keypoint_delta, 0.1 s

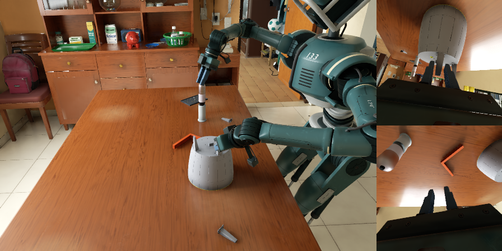R 47 447 1239, -38 91 -18, 42 0 -91, 25. L 102 533 818, -31 67 68, -91 0 -41, 25. Base. Camera 716, -1 48 88, 100 3 0

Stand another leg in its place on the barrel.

L501497499 B500500500
